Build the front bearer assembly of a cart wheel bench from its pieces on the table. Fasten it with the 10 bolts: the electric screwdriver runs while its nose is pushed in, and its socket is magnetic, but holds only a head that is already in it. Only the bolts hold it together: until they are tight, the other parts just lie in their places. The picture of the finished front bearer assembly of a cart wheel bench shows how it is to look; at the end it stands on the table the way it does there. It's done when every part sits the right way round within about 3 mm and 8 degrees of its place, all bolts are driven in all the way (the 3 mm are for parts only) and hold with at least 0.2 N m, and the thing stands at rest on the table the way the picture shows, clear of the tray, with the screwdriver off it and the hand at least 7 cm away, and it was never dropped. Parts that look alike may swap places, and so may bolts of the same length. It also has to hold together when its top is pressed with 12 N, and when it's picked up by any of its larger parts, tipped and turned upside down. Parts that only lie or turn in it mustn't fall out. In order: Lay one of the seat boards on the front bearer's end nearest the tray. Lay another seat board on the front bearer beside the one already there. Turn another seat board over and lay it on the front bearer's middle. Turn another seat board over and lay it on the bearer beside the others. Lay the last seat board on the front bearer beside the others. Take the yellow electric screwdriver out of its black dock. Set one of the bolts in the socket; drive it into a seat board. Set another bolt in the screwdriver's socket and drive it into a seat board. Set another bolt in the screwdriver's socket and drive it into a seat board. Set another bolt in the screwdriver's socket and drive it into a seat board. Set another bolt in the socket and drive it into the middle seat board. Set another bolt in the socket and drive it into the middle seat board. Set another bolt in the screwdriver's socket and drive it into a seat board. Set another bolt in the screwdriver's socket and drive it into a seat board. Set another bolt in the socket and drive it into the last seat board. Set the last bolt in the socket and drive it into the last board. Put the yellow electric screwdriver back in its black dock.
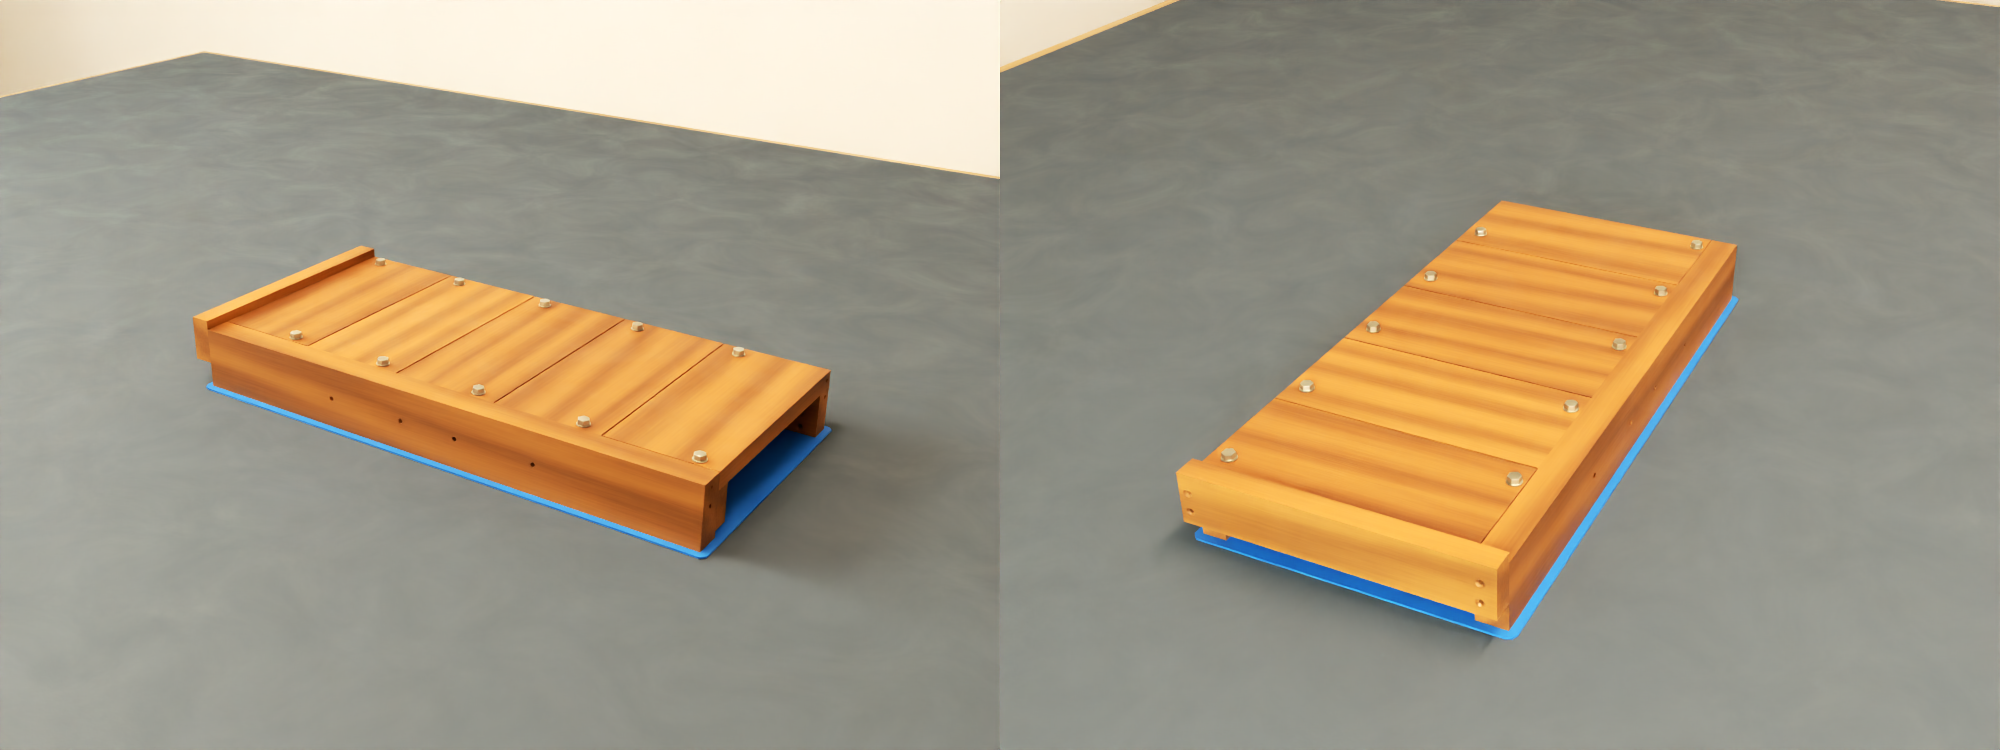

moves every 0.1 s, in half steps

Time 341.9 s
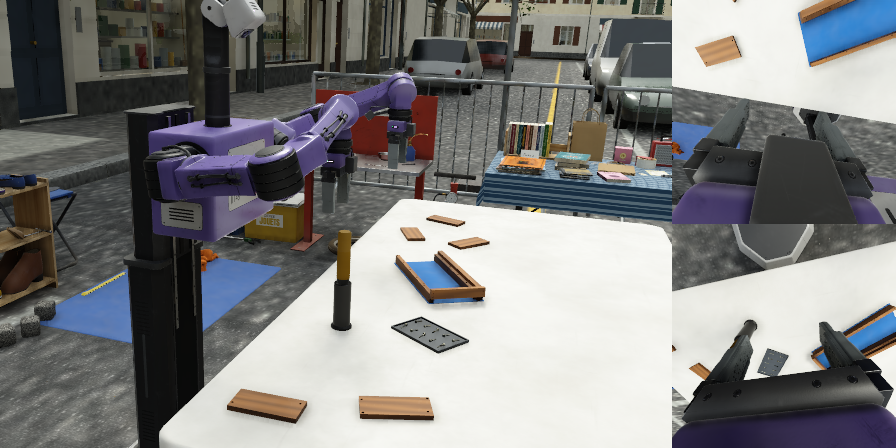C516 R500598625501600499533501594094e472563548 L545589720500600502468502405094e483565769

hold
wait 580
R500498500500500500497
R499490497500502500507
R497480491500506500494
R493472470500520500500
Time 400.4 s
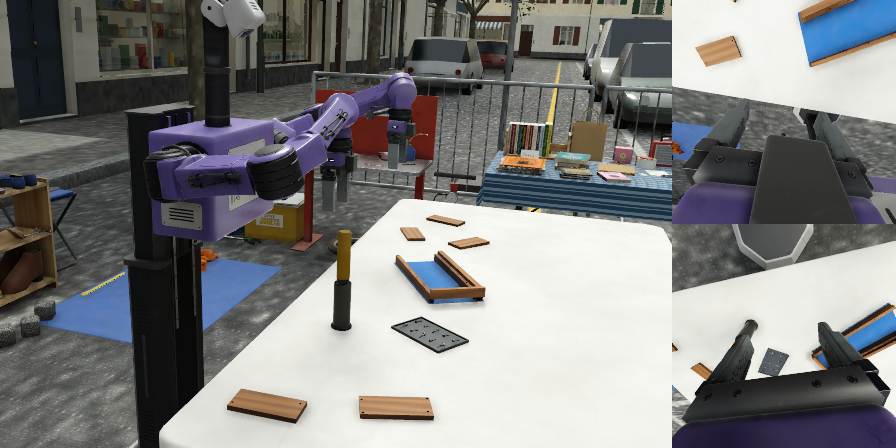C516 R500596625501600499534501594087e472562548 L545589720499600502468501405094e483565769

R490470448500538500492
R483476418500558500500
R478484394500574500494
R475494378500584500500e422522416
R472498373499590502497
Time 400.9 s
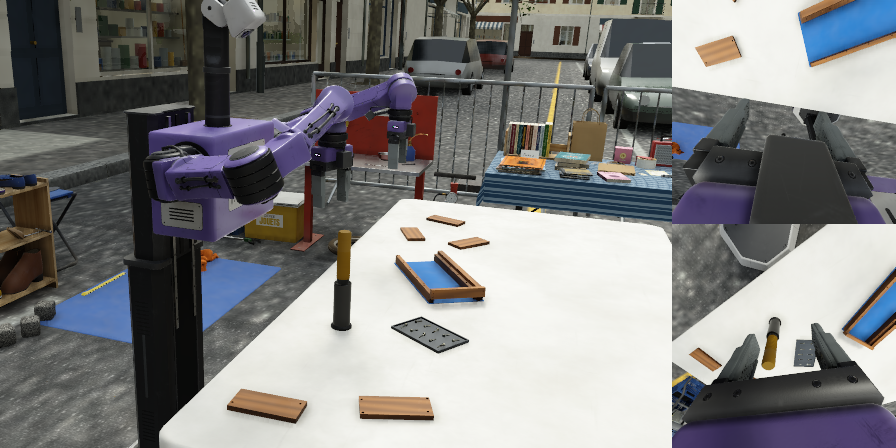C516 R497592607501600499570500572073e461562535 L545589720499600502468501405094e483565769

R472500373499592502500
R472500375497592501500
R472498373497592501500
R473498371497592501500e394518450
R474500369499592502500
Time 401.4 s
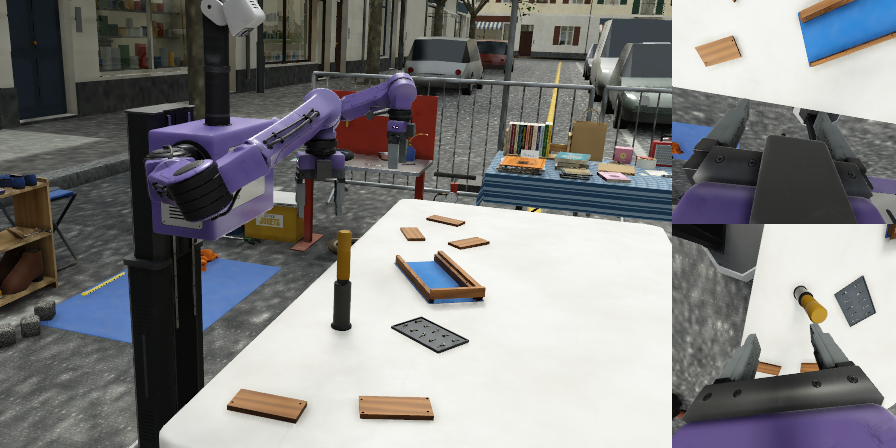C516 R491592580500600499599500512071e439566520 L545589720499600502468501405094e483565769

R474502369499592502500
R477500370500592500500
R477500372498592499500
R477500372497592501500
R475500370497592501500
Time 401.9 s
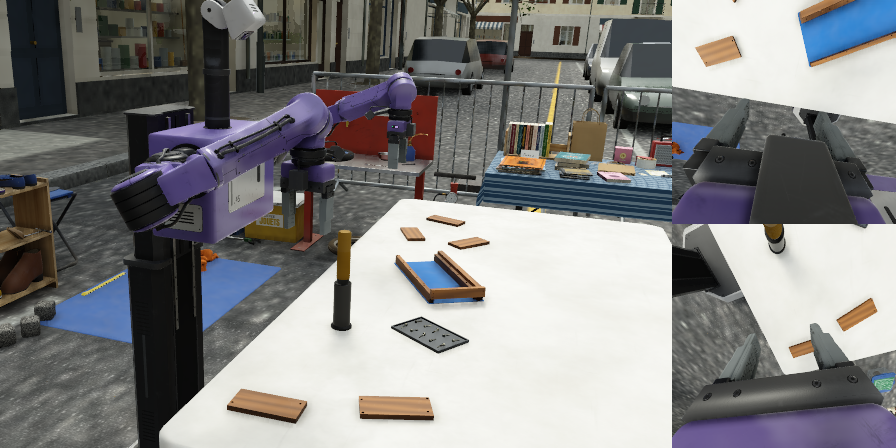C516 R486592553499600500585501447071e418569515 L545589720500600502468501405094e483565769

R476500368497592501500
R474500369499594502500
R474500369500594500500
R475500372498592499500
R475500372497592501500
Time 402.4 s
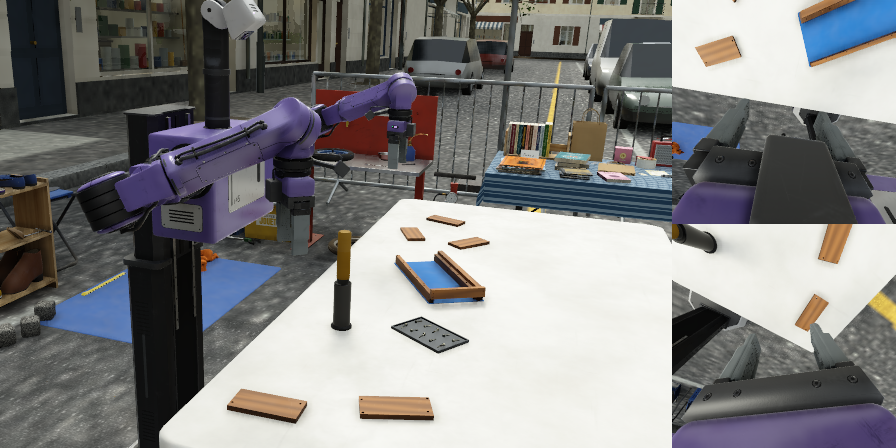C516 R480592525499600501532501405071e404571515 L545589720500600502468501405094e483565769

R475502376497590501500
R476516389499582502500
R481534405498568499500
R485564432498548499500
R488590458498530499500
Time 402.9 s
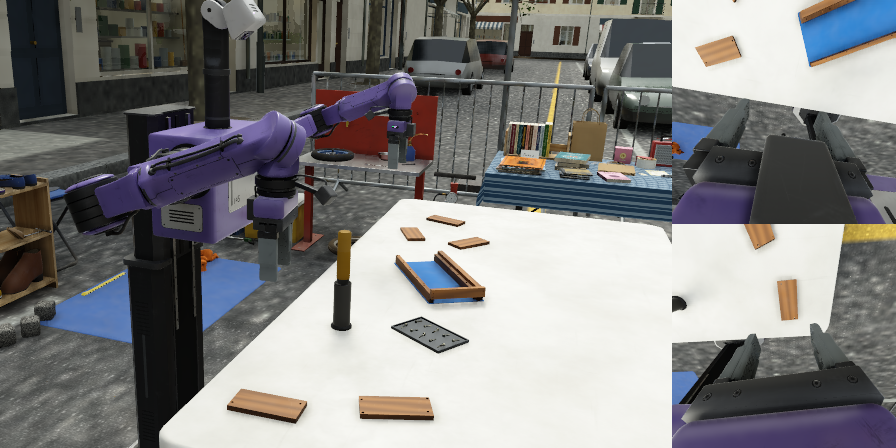C516 R475596503499600501476501403070e399572516 L545589720500600502468501405094e483565769

R494612479e467504506
R498622493
R498626499
R496626501
R494622498
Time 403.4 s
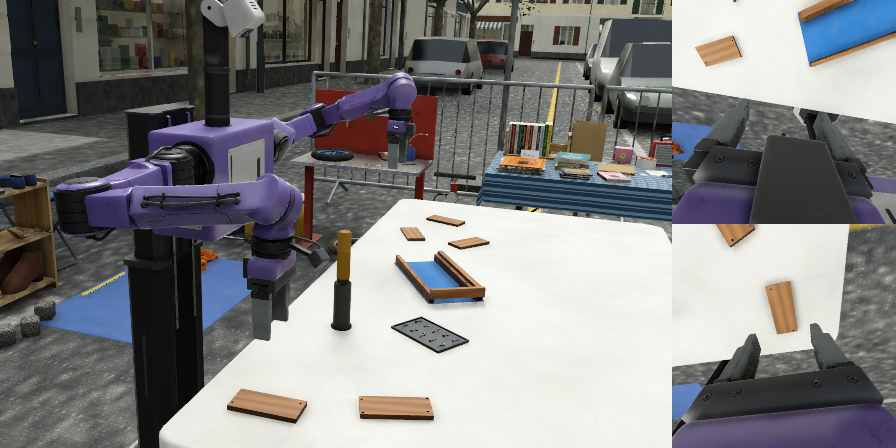C516 R474622500499600500471500404070e393574517 L545589720499600502468501405094e483565769

R496614499
R497600501
R499584504
R501560503
R501540503500500500500
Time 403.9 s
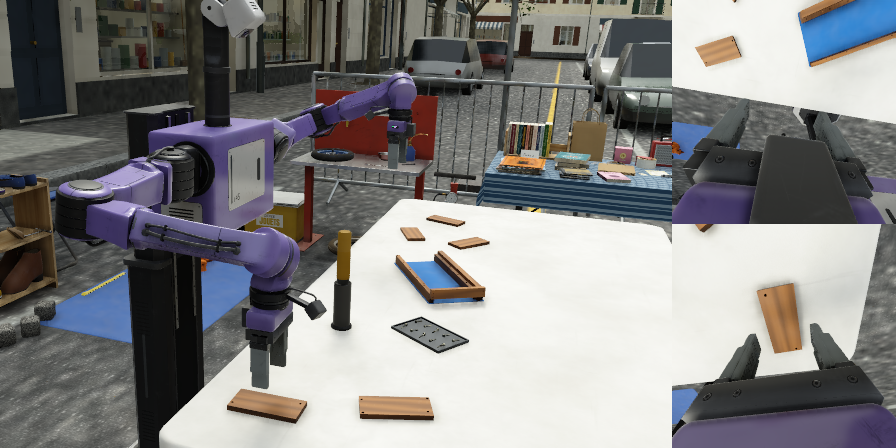C516 R474642501499600500471500404070e393575517 L545589720500600502468502405094e483565769

R502522501
hold
hold
hold
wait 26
R497506501
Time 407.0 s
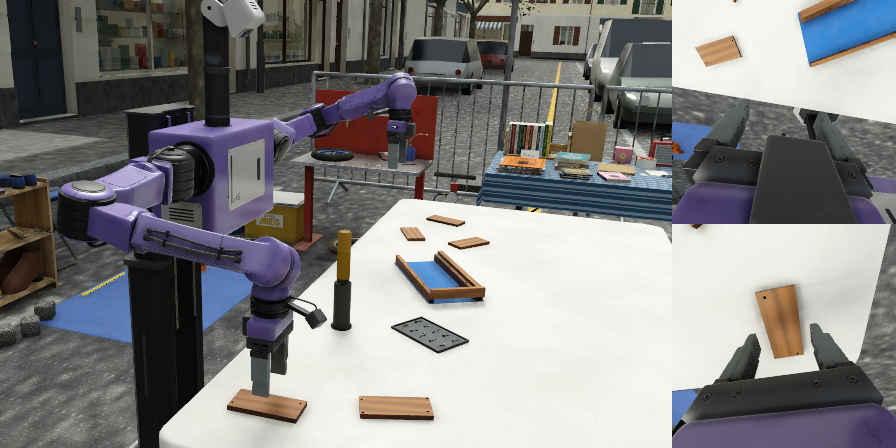C516 R474645501499600500471500404070e394575517 L545589720500600502468502405094e483565769

R497512503
R494524504
R494532504
R494538504501500498500
R496538505
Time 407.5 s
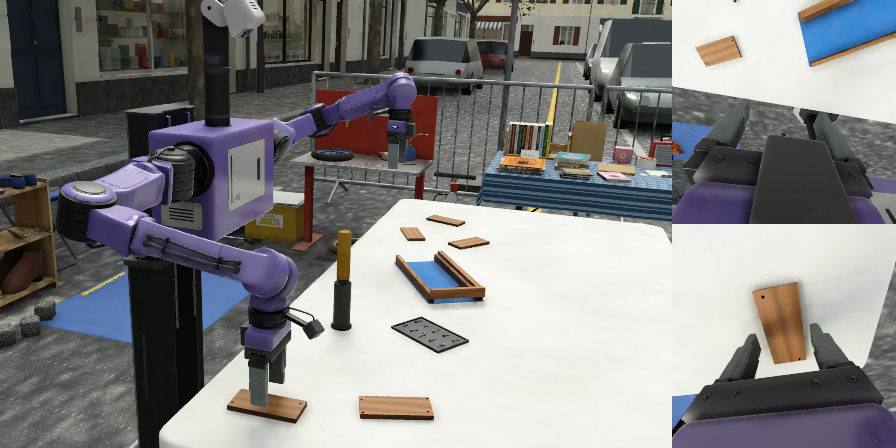C516 R473651502499600501471500404070e394576517 L545589720500600502468502405094e483565769

R497534503
R499526502
R500520500
R500512500
R500506500
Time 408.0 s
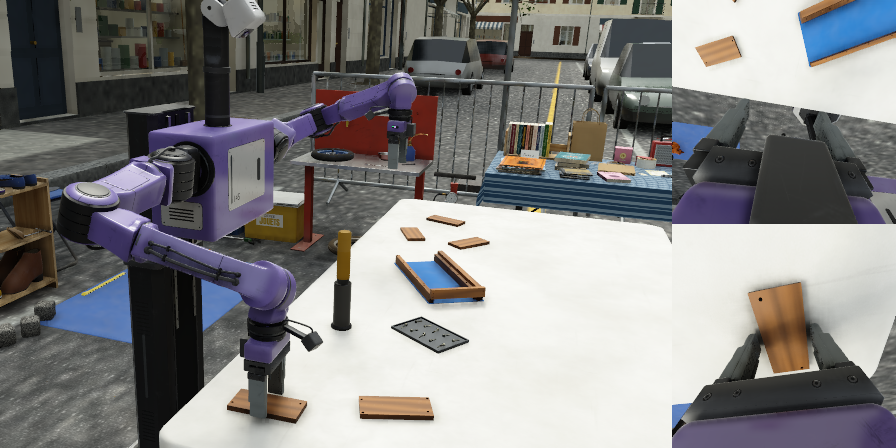C516 R473656502500600501471501404070e395576517 L545589720500600502468502405094e483565769

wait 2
R500500500500500500460
R500500500500500500460
R500500500500500500460
R500500500500500500490
R500500500500500500490
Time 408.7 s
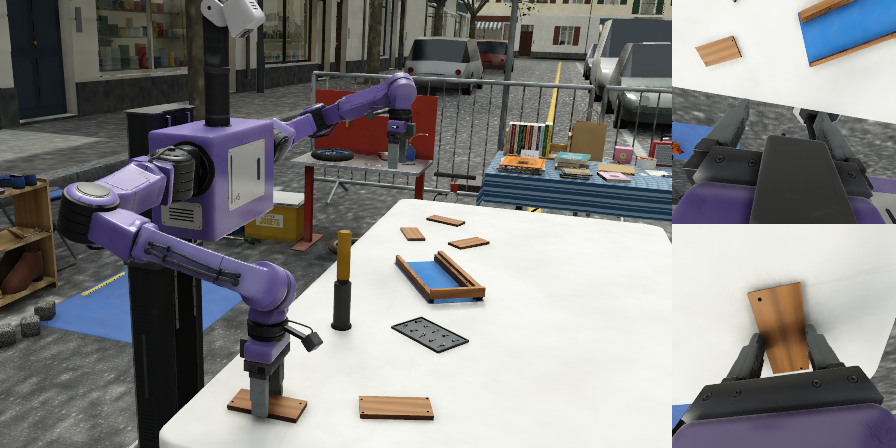C516 R473656502499600500471500404058e395576517 L545589720500600502468502405094e483565769

R500500500500500500490
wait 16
R500498500
R500492500
R500478500
R500460500
R500440500
R500420500
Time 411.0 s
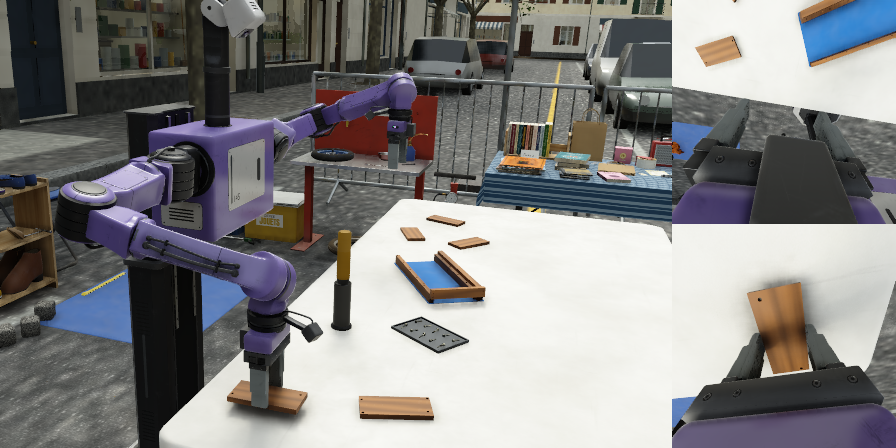C516 R473650502500600500471500404058e393576517 L545589720499600502468502405094e483565769

R498408499
R499404497
R499416497
R500434500
R500458500
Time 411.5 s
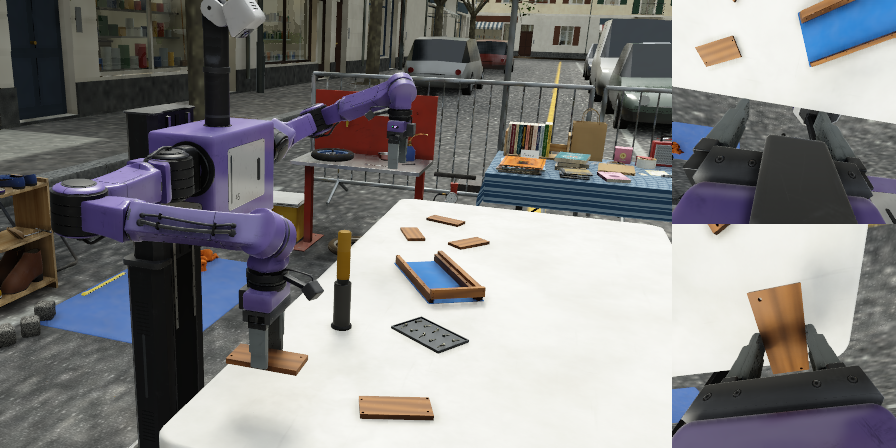C516 R473632501500600500471500404058e391574518 L545589720500600502468502405094e483565769

hold
hold
hold
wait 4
R504500501 L497500501 B500500504
R511500504500498500500 L495500509500498500500 B500500511
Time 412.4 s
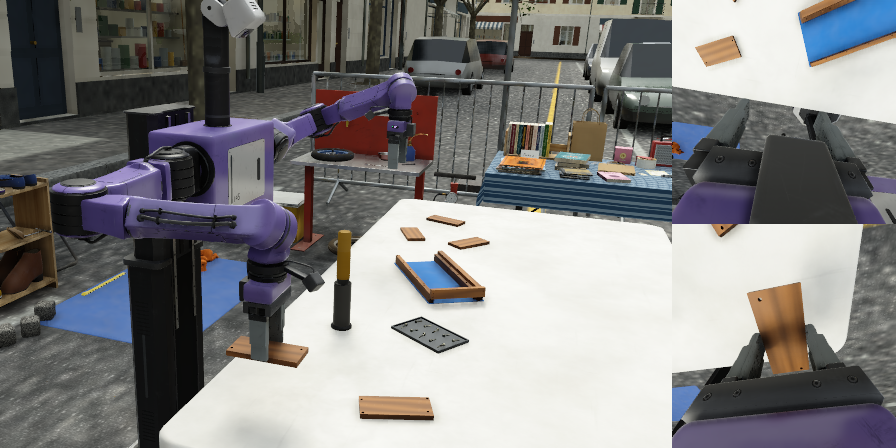C516 R473630502500600501471500404058e391574518 L544589720499600502468502405094e483565769

R526498511500496500500 L489500522500496500500 B500500521
R539498517500492500500 L482500534500492500500 B500500529
R545498523500492500500 L479500539500490500500 B500500536
R544498525498492499500 L475500538500490500500 B500500543
R542498524498492499500 L474500536500492500500 B500500551
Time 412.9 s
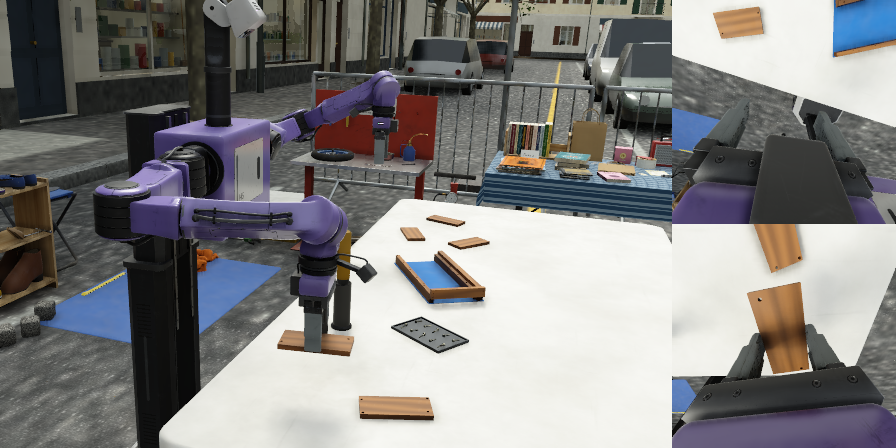C516 R497630513499600501486500401058e413574515 L532589740500600502485502401094e465571778

R541500524498492499500 L472500535500492500500 B500500557
R537500527500492500500 L472500533500492500500 B500500563
R533498528501492498500 L466530527500494513500 B500500568
R529498526501492498500 L459566516499496527500 B500500573
R524498525500494500500 L466560508497496522500 B500500577
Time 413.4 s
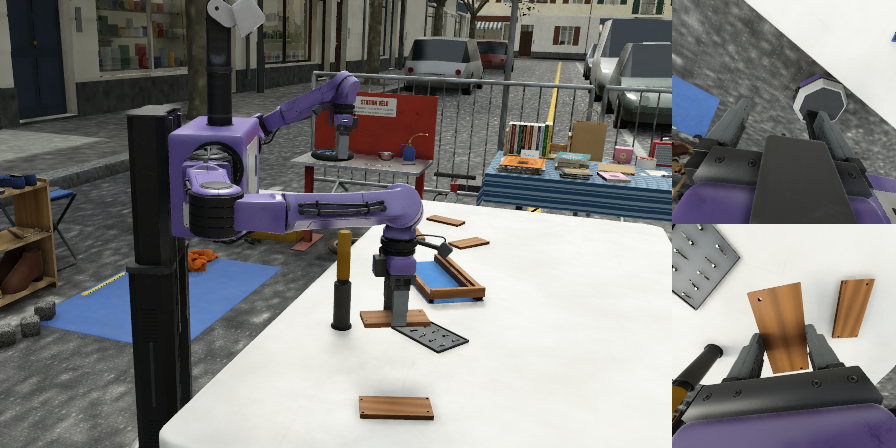C516 R534630543500600500516500401058e453574520 L499593770494600500513501401094e428576786

R520500523500494500500 L475538505496498513500 B500500580
R514500521 L484514503495498503500 B500500582
R510498516501496498500 L487508502 B500500583
R506498513 L489504501498498499500 B500500584
R505498510500498500500 L492502499498498499500 B500500584
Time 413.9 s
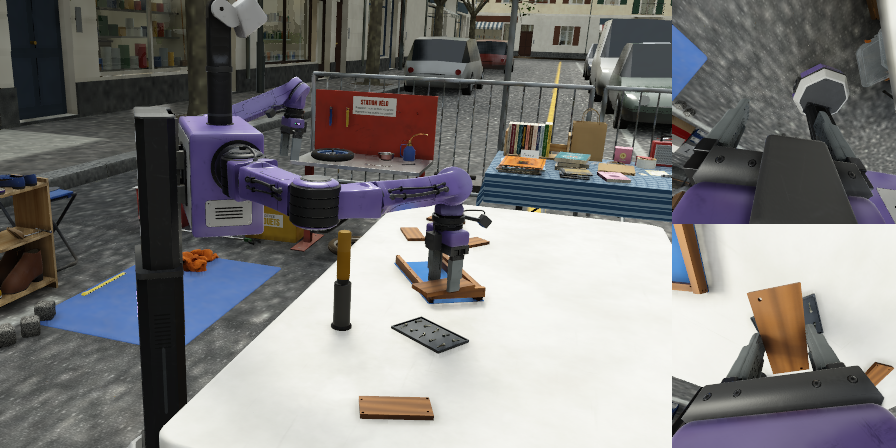C516 R563630589500600500548500412058e495574540 L456599790490599494544499410094e384578783

B500500584
R500500500 L500500500 B500500582
R498500493 L502498501 B500500579
R496500486500502500500 L506496502502502501500 B500500575
R495500482 L510494501504502501500 B500500571
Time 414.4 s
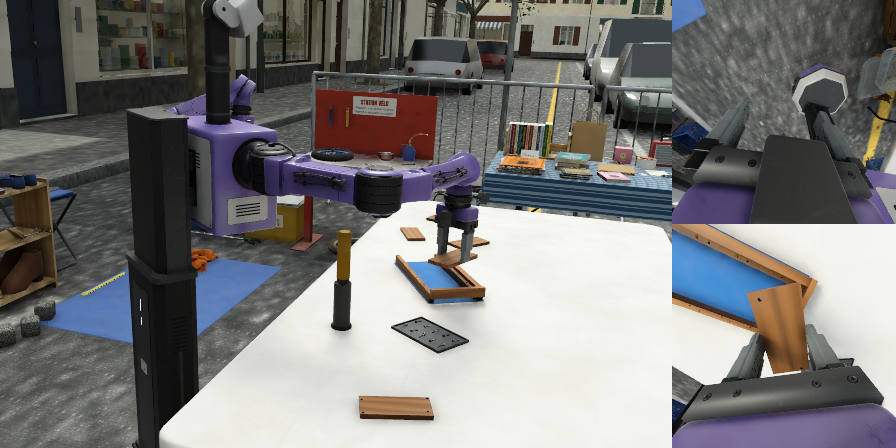C516 R575630636499600500572500431058e524574569 L413599796492599490569498427094e346578768

R497500476500504500500 L513492504505502504500 B500500566
R499500472500506500500 L515490505505502504500 B500500560
R500500466500506500500 L526440517518502489500 B500500553
R499500464500506500500 L534432518520504485500 B500500547
R501500458500506500500 L539446515516506489500 B500500540
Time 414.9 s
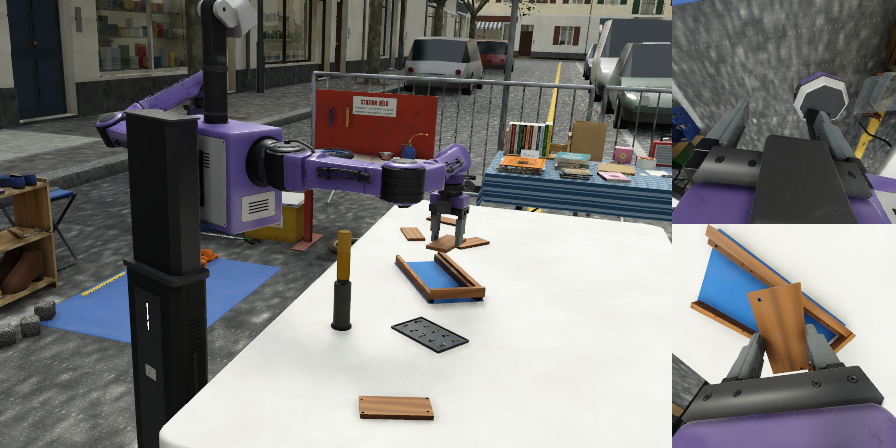C516 R575630665500600500583500445058e537574590 L386591795497600498582501442094e325575753

R504500457500508500500 L539482509506508496500 B500500532
R505500453500510500500 L541498509502508501500 B500500524
R505500451500510500500 L543500510500508500500 B500500516
R506500449500508500500 L546500509500508500500 B500500508
R506500449499508502500 L546498509501508498500e520466517
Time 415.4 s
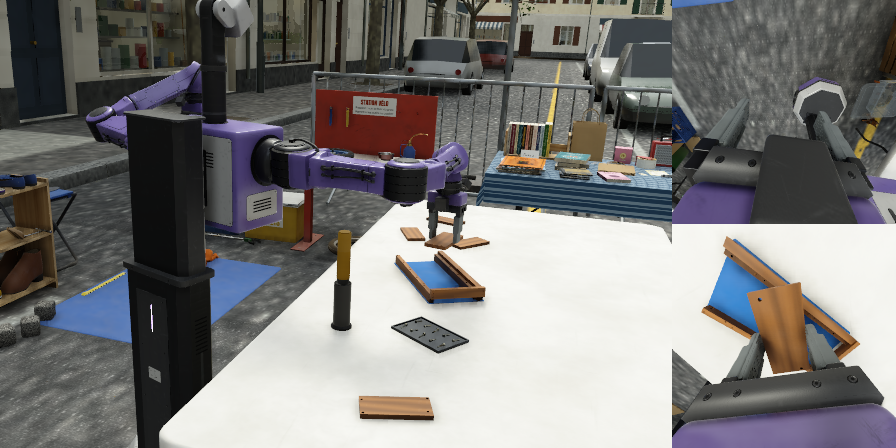C516 R575630668500600500584500446058e538574593 L383589795498600500583502444094e321570750

R504500455499508502500e481500468 L540498507500508500500
R503500465 L530498506e512470508
R501500477500504500500e489506484 L518502504500504500500
Le503484499
hold
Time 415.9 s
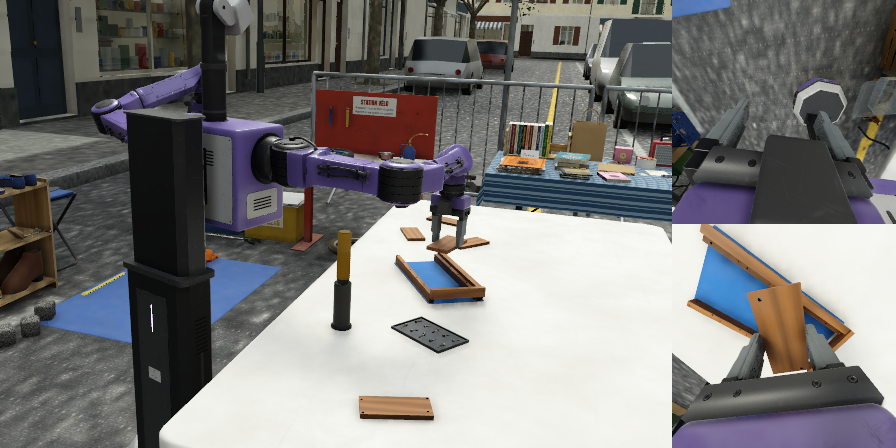C516 R575630661499600500582501443058e535574588 L389589796498600500581502441094e324566753

hold
hold
hold
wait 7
R501500498500496500500
R500502494500484500500
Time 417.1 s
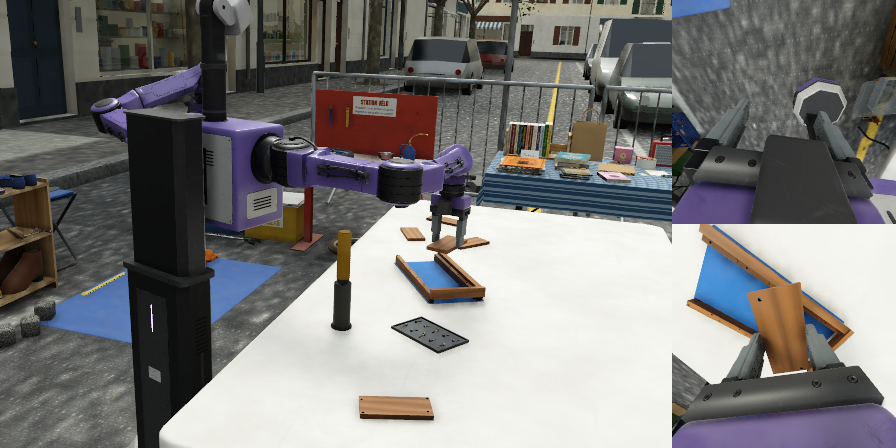C516 R575630661499600500582501443058e535573588 L389589796498600500581502441094e324565752

R500502487498466499500
R499504479496444499500
R497506472494422500500
R495508465493404502500
R496508461493394502500
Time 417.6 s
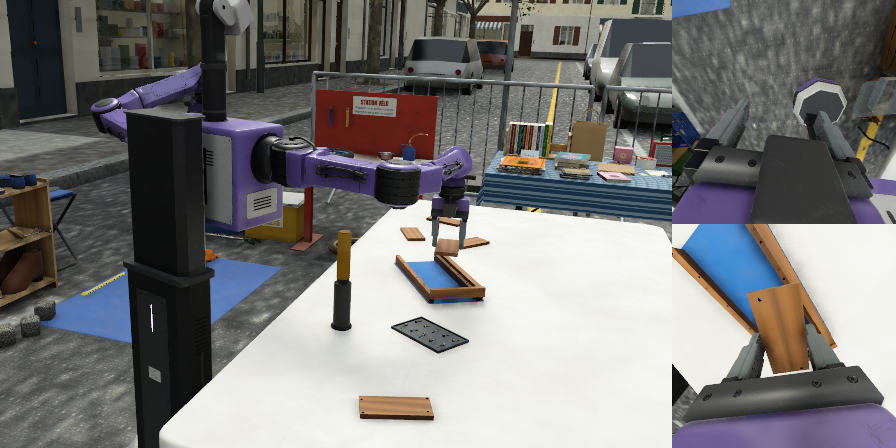C516 R575631656500600496599500483058e533574585 L389589796498600500581502441094e324565752

R497510457492390504500
R497510459492388504500
R497510459492386506500
R499510460491386508500
R499510458491386508500
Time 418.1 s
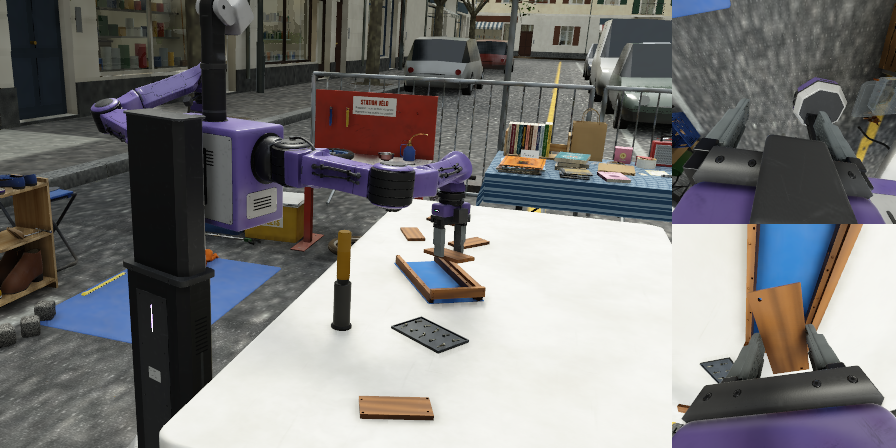C516 R574633647501600491579504561058e529574581 L389589796498600500581502441094e324565752

R499510460491386510500
R499508458491386510500e483486482
R499510460491392510500
R498514461491402510500
R497524470492420510500
